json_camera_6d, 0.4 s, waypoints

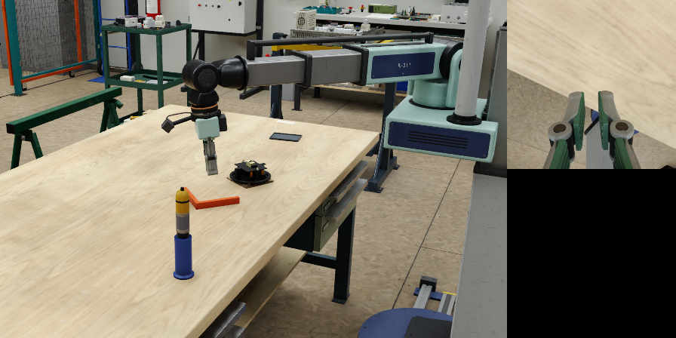R -102 -4 1576, 9 93 36, -19 -34 92, 12. Base. Camera 1488, 2 -94 -34
{"arm": {"position": [-0.102, -0.004, 1.576], "rotation": [-0.977, 0.151, -0.147, -0.191, -0.339, 0.921], "gripper": 0.012}, "base": [0.000, 0.000, 0.000]}

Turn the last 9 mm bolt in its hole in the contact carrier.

{"arm": {"position": [-0.081, -0.012, 1.651], "rotation": [-0.956, -0.033, 0.292, 0.286, -0.319, 0.904], "gripper": 0.012}, "base": [0.000, 0.000, 0.000]}
